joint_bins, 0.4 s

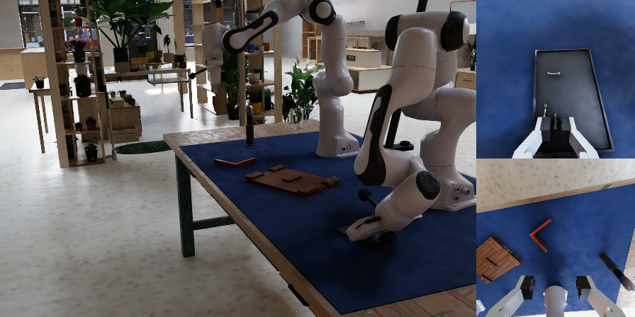R joints 0 -1 -10 120 0 61 0, 591 -454 330, 0 0 -100, -17 -99 0, 50. L joints -35 30 -3 132 50 55 19, 435 545 21, 12 -68 -72, -98 -18 1, 12. Camera 1180 1678 610, -30 -92 -26, -95 32 -3

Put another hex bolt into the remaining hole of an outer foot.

128 128 128 128 128 128 128 160 128 130 128 127 129 127 127 36
